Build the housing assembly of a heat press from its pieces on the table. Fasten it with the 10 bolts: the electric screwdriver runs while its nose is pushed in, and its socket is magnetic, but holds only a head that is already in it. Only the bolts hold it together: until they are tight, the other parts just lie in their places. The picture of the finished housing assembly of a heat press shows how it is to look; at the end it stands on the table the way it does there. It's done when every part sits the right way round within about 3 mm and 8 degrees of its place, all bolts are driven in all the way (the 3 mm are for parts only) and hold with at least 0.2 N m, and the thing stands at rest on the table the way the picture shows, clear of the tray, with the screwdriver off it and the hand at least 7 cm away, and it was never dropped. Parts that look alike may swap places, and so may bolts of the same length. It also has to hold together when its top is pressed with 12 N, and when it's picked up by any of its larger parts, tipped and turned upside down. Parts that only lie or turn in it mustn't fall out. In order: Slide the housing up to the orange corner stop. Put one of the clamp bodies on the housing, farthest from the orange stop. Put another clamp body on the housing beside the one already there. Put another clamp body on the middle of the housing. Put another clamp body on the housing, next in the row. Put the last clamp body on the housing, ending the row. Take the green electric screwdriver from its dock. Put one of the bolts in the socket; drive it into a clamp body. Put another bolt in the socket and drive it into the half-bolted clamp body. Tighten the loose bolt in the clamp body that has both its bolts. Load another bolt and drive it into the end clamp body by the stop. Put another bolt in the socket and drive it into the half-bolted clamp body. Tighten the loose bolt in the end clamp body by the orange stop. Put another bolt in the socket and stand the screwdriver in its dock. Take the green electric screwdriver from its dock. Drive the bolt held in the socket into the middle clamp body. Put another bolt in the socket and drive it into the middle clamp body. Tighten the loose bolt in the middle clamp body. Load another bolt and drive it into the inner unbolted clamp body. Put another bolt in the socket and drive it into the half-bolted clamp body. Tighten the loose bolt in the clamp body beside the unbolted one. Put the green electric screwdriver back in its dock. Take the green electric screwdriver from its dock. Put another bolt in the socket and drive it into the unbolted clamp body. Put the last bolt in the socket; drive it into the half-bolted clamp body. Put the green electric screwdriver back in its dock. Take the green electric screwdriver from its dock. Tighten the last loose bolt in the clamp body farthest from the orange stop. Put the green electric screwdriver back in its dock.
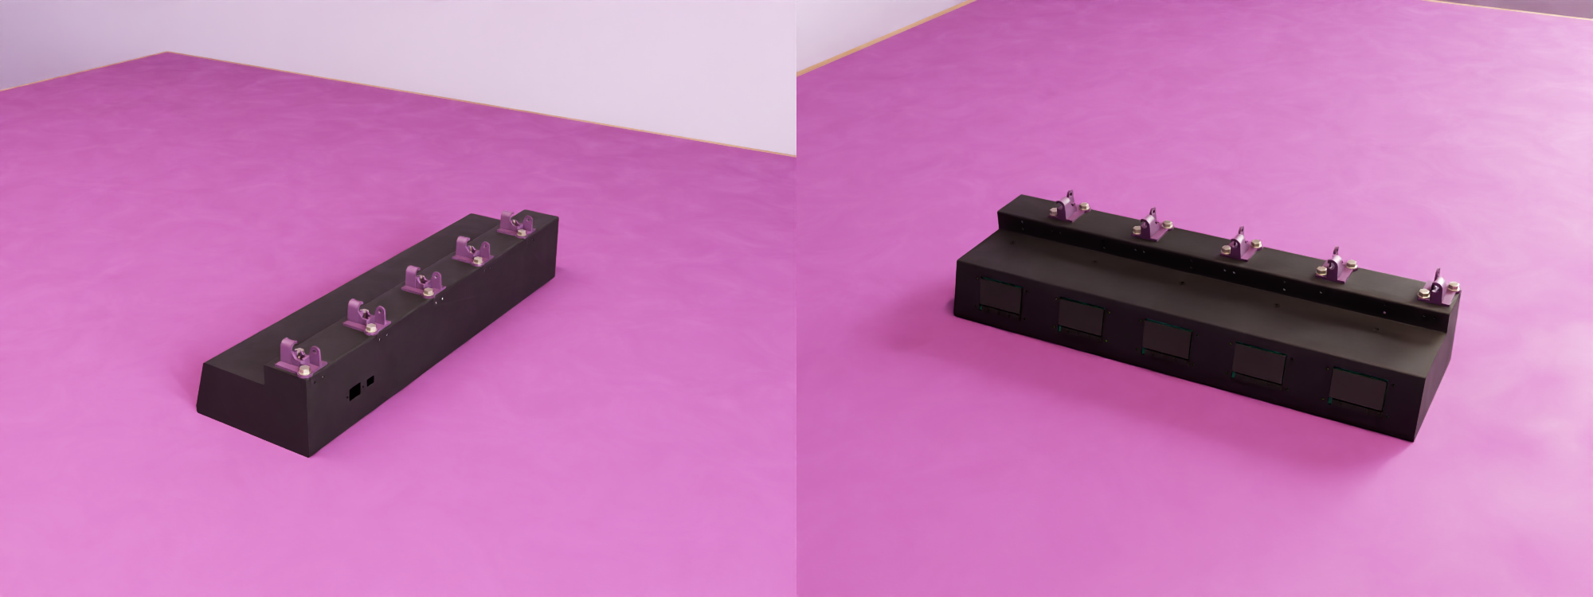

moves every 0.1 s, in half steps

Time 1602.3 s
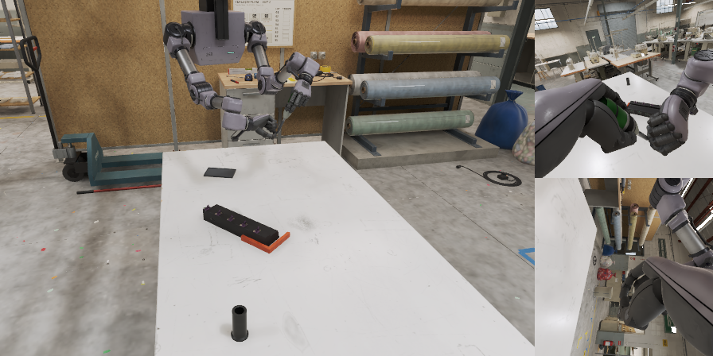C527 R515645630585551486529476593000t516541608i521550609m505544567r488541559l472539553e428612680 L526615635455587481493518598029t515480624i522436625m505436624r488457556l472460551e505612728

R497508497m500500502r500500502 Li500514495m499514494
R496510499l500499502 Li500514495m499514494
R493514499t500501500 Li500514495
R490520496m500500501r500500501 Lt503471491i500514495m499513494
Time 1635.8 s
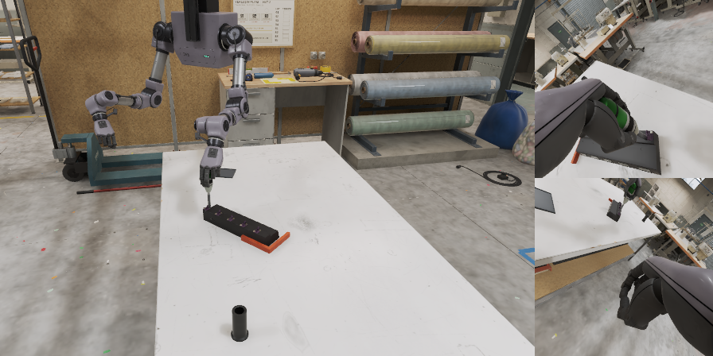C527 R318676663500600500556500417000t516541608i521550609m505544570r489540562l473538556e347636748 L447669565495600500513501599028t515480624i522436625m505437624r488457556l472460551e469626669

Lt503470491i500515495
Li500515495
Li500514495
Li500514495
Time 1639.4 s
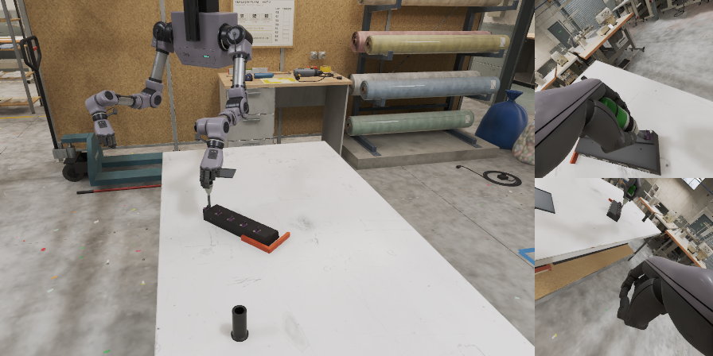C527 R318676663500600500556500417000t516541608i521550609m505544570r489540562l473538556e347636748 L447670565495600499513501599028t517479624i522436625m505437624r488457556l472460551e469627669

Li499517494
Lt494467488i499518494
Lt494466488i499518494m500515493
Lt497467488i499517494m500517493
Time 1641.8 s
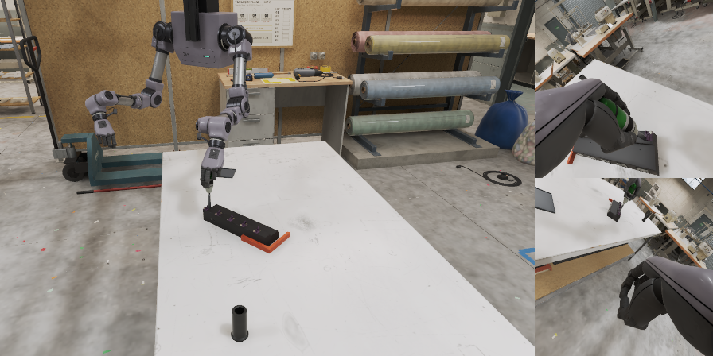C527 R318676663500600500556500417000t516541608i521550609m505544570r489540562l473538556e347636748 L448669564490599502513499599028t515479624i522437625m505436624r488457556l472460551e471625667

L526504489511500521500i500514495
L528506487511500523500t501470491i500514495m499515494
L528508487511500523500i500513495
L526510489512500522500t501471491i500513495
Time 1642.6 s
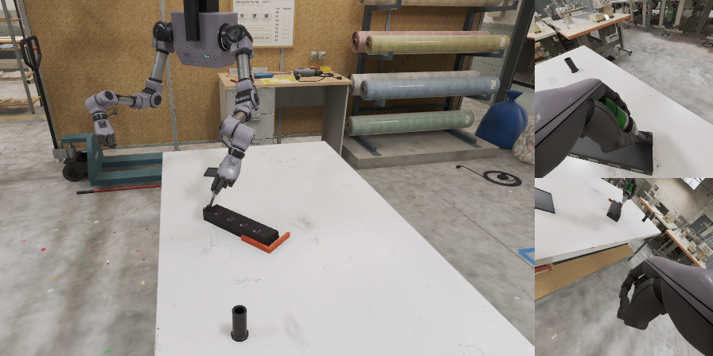C527 R318676663500600500556500417000t516541608i521550609m505544570r489540562l473538556e347636748 L457671560460590518515488598028t514479624i522437625m505436624r488457556l472460551e481614656

L507498498i500515494
L506490500t502467489i500515494
L508482497499500499500i500515495
L510478495t502468490i500514495
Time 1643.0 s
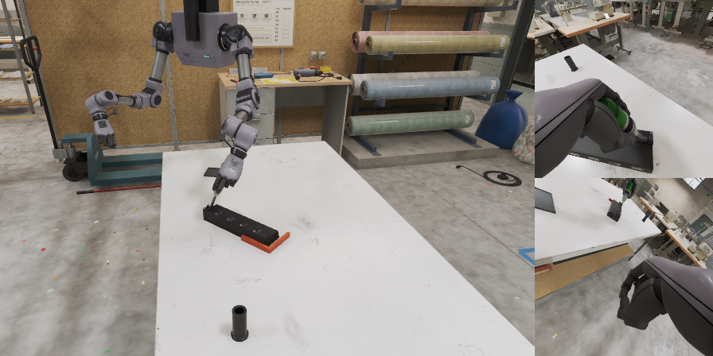C527 R318676664500600500556500417000t516541608i521550609m505544570r489540562l473538556e347636748 L458670560459589518516487598028t514479624i522437624m505435625r488457556l472460551e483614655

L505478494i500514495
L503486497t503469490i500514495m499516493
Lt503470491i500513495
Li500513495
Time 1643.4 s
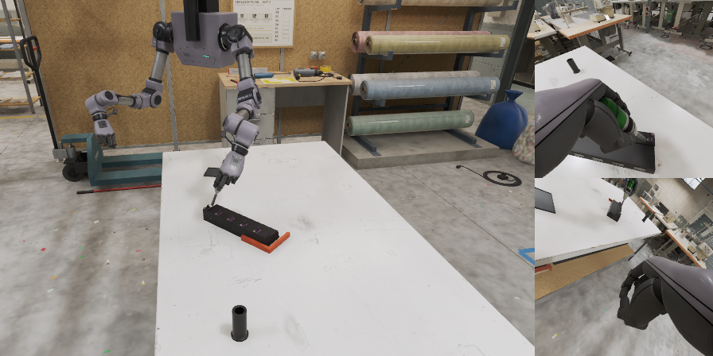C527 R318676664500600500556500417000t516541608i521550609m505544570r489540562l473538556e347636748 L459667559459589518516487598028t513480624i522437625m505435625r488457556l472460551e484613655

Lt503471491i500513495m499515493
Lt503471492i500512496
Li500512496
Lt503470491i500513495m499516493
Lt504470491i500513495
Li500513495
Lt504469490i500513495
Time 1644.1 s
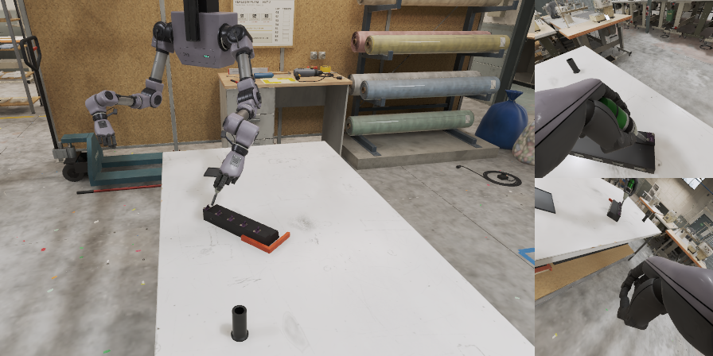C527 R318676664500600500556500417000t516541608i521550609m505544570r489540562l473538556e347636748 L459667559459589518516487598028t514480624i522437624m505436624r488457556l472460551e484613655

Lt503468490i500514495
Li500514495
Lt504467490i500514495m500517493
Li500514495
Lt504468490i500514495
Li500514495
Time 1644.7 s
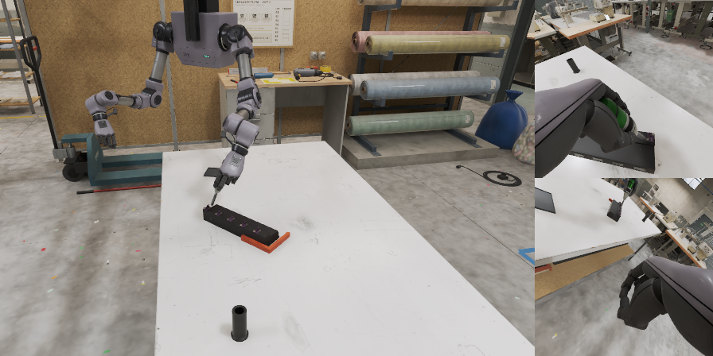C527 R318676664500600500556500417000t516541608i521550609m505544570r489540562l473538556e347636748 L459667559459589518516487598028t515479624i522437625m505435624r488457556l472460551e484613655

Lt503469490i500514495m499516493
Lt503470491i500513495
Li500513495
Li500513495
Li500513495
Li500513495
Lt503469490i500514495
Li500514495
Li500514495
Li500514495
Li500514495
Li500514495
Li500514495
Li500514495
Li500514495
Li500514495
Li500514495
Li500514495
Li500514495
Li500514495
Li500514495
Li500514495
Li500514495
Li500514495
Li500514495
Li500514495
Li500514495
Li500514495
Li500514495
Li500514495
Li500514495
Li500514495
Li500514495
Li500514495
Li500514495
Li500514495
Li500514495
Li500514495
Li500514495
Li500514495
Li500514495
Li500514495
Li500514495m500517492
Li500514495
Li500514495
Li500514495
Lt504468490i500514495
Li500514495
Li500514495
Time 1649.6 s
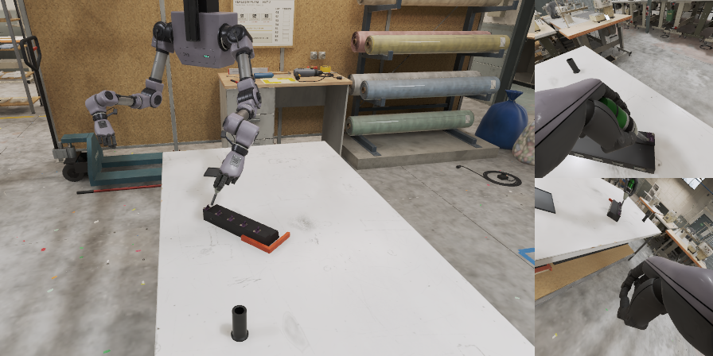C527 R318676664500600500556500417000t516541608i521550609m505544570r489540562l473538556e347636748 L459667559459589518516487598028t515479624i522437625m505436624r488457556l472460551e484613655

Lt503468490i500514495
Li500514495
Li500514495
Li500514495
Li500514495
Li500514495
Lt502468490i500514495
Li500514495
Li500514495
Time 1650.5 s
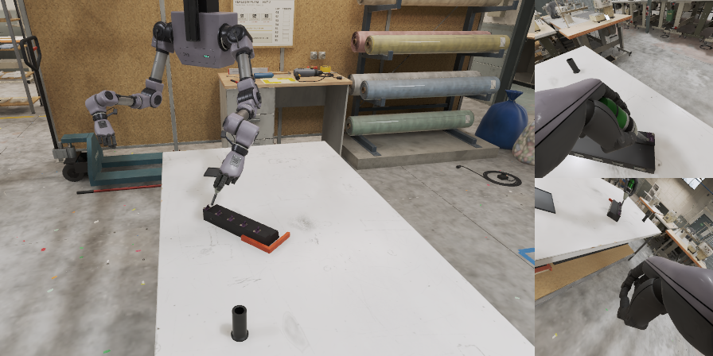C527 R318676664500600500556500417000t516541608i521550609m505544570r489540562l473538556e347636748 L459667559459589518516487598028t515479624i522437625m505436624r488457556l472460551e484613655

Li500514495
Li500514495
Li500514495
Li500514495
Li500514495
Li500514495
Li500514495
Li500513495
Li500513495
Li500514495
Lt503468490i500514495
Li500514495
Li500514495
Li500514495
Li500514495
Li500514495
Li500514495
Li500514495
Li500514495
Li500514495
Li500514495
Li500514495
Li500514495
Li500514495
Li500514495
Li500514495
Li500514495
Li500514495
Li500514495
Li500514495
Li500514495
Li500514495
Li500514495
Li500514495
Li500514495
Li500514495
Li500514495
Li500514495
Li500514495
Li500514495
Li500514495
R497498500500502500500 L500494497i500513495
R496496502500508500500 L500488497i500513495
R490492505500514500500 L499480499i500514495
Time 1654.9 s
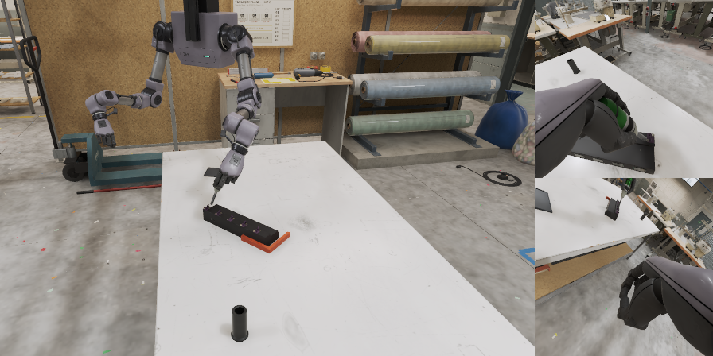C527 R317675664500600500553500415000t516541608i521550609m505544570r489540562l473538556e347636748 L459665559459589518515487598028t515479624i522437624m505436624r488457556l472460551e484613655

R486488509500522500500 L500472500i500514495
R481484512500528500500 L501466499499502499500i500514495
R478482512500532500500 L503464500498502496500i500514495
R475482513500534500500 L501470499495504493500i500514495
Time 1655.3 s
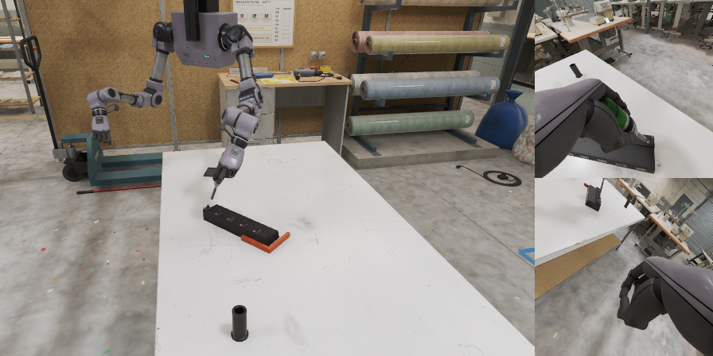C527 R313672666500600500534500406000t516541608i521550609m505544570r489540562l473538556e346637753 L459659559461591517516488598028t515479624i522437624m505436624r488457556l472460551e485613656

R472482513500534500500 L499476499494506489500i500514495
R472482513500534500500 L497480500492506488500i500514495
R474482511500532500500 L496482499492506488500i500514495
R475482513500534500500 L497484500491506486500i500514495
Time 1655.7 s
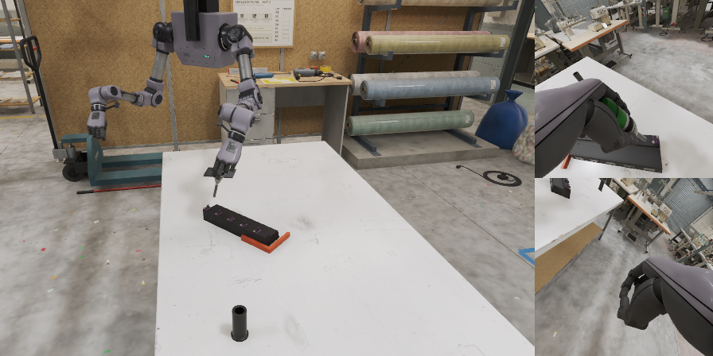C527 R307668669500600500509500400000t516541608i521550609m505544570r489540562l473538556e345637758 L459655559470595514520492598028t515479624i522437624m505436624r488457556l472460551e485614657

R477482511500534500500 L496482499491508486500i500514495
R477484511500532500500 L497484500492508488500i500513496
R474482508499534501500 L497484497492506488500i500513496
R475480510501534501500 L499486499491506486500i500513496
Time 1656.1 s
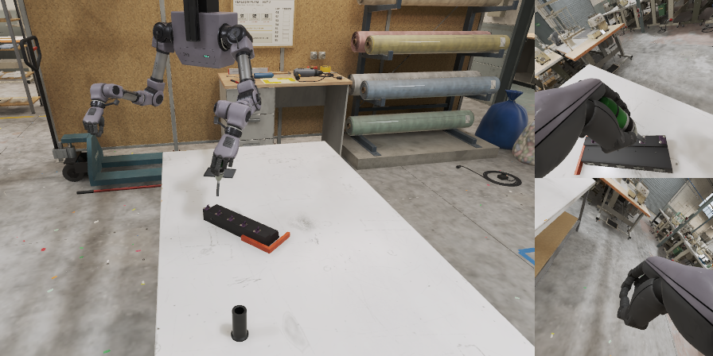C527 R302664672500600499483499401000t516541608i521550609m505544570r489540562l473538556e346638761 L458652559480598509524496597028t515479624i522438625m505436624r488457556l472460551e483616657

R477480511501534501500 L497486500491508486500t503469490i500512496
R477482511500532500500 L499484501492506488500t503470491i500512496
R479486511500528500500 L500486500494506489500i500511496m499516493
R483488509501524501500 L499490499495504490500t502471491i500511496
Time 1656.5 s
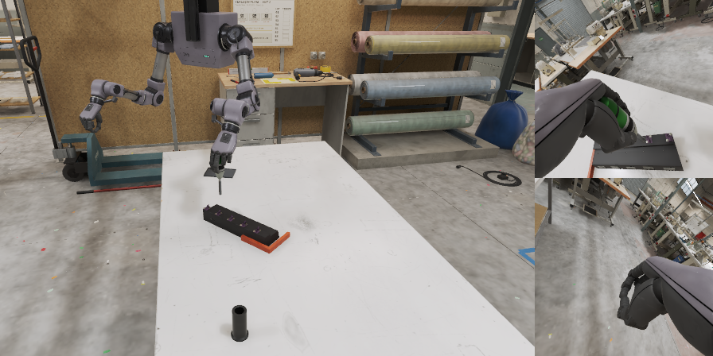C527 R297660674500600500461500408000t516541608i521550609m505544570r489540562l473538556e346638762 L459650559490599504529499596028t515479624i522438625m505436624r488457556l472460551e482617659

R488492505500516500500 L499492499495504493500i500511496
R493494502500508500500 L499492499t502472492i500511496
L500496500i500511496
Lt502471492i500511497
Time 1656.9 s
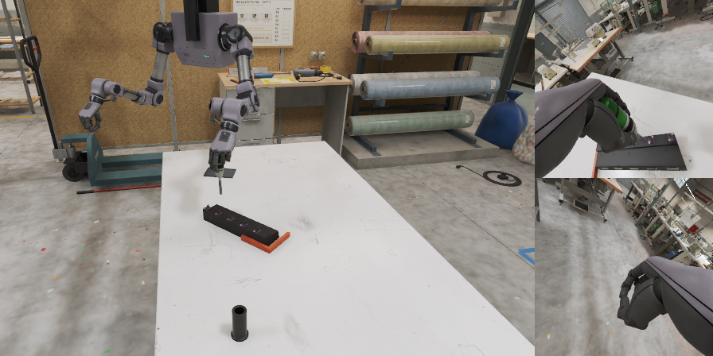C527 R295659675500600500456500410000t516541608i521550609m505544570r489540562l473538556e346638762 L458649559492600502530500595028t515480624i522438625m505436624r488457556l472460551e482617659

Li500511497
Li500511496
Lt502472492i500511496
Lt502473492i500510496m499515493
Lt502474493i500510497
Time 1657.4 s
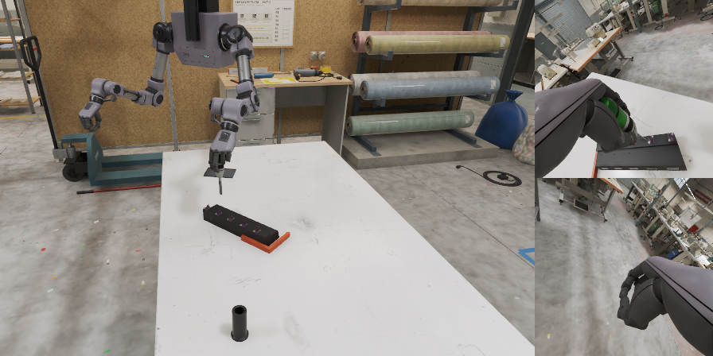C527 R296659675500600500456500410000t516541608i521550609m505544570r489540562l473538556e346638761 L458649559492600502530500595028t515480624i522438625m505435624r488457556l472460551e482617659

Li500510497 B503502500
Lt503472492i500511497 B509506500
Li500511496 B515511500
Li500511496 B522516500
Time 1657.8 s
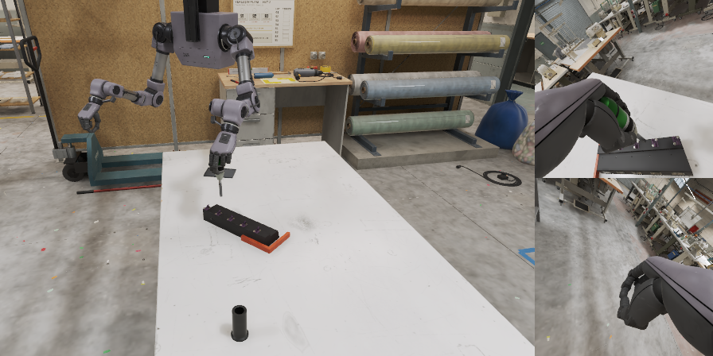C527 R296659670500600500456500410000t516541608i521550609m505544570r489540562l473538556e347638757 L459649553492600502530500595028t515480624i522438625m505435624r488457556l472460551e482617655

Li500511496 B528521500
Lt502472492i500510496 B534524500
Li500511496 B538527500
Li500511496m499516493 B542530500
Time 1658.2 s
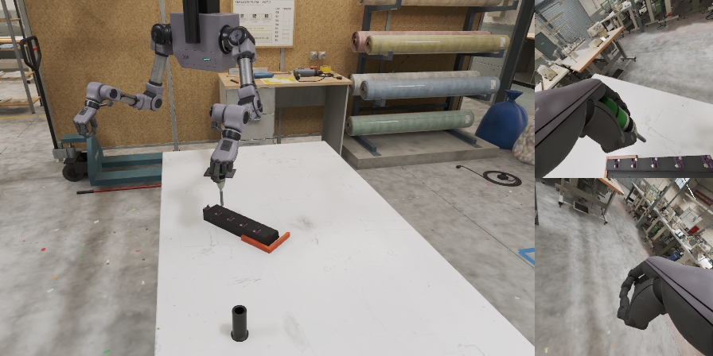C527 R299659651500600500456500410000t516541608i521550609m505544570r489540562l473538556e349638741 L462649535492600502530500595028t515480624i522438624m505435624r488457556l472460551e485617638

Lt502470490i500512496 B547534500
Lt502469490i500512496m500517492 B551537500
Li500512496 B553538500
Lt503469490i500512496 B556540499
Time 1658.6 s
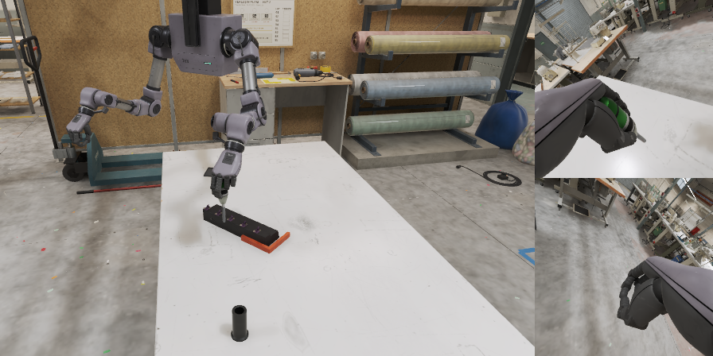C527 R304659624500600500456500410000t516541608i521550609m505544570r489540562l473538556e354638714 L467649508492600502530500595028t515479624i522438624m505435624r488457556l472460551e490617612

Li500512496 B558541499
Li500512496 B558542500
Li500512496 B558542500
Li500512496 B558542500
